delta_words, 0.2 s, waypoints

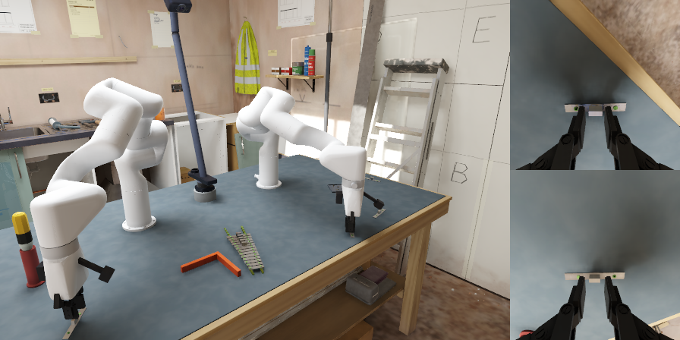R -449 558 688, 0 100 0, 3 0 -100, 27. L 330 582 1122, 0 100 0, -19 0 -98, 27. Camera 613, -1 31 95, 100 2 0

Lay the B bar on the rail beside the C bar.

L right 0 tipaway 0 close 11
